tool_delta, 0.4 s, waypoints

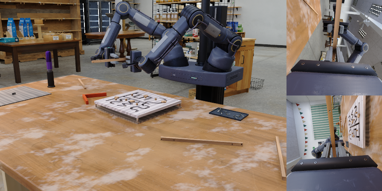R -151 233 1550, 47 2 -88, 0 100 2, 24. L -85 231 1562, -47 0 88, 0 -100 0, 11. Base. Camera 431, 0 27 96, 100 0 0

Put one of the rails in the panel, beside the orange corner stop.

R500500499500500500476 L500500500500500500515
